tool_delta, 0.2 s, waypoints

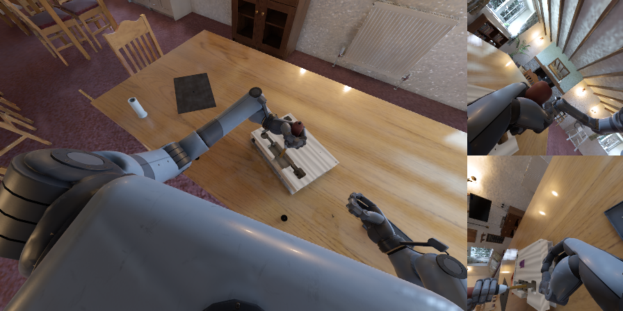R 378 527 122, -75 -1 67, 55 57 62, 0, tips 18 39 107, 24 50 109, 6 43 72, -13 41 64. L 203 432 249, 7 -3 -100, -100 2 -7, 0, tips 38 -58 105, 24 -36 71, 6 -35 70, -12 -31 65. Base. Head 21 62. Camera 647, 0 88 47, 100 0 0

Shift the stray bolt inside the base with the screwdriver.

R500500500t500500500i500500500m500500499r500500500 L509498505500499500500t499494497i501492485m501492487r500490488 B500500500
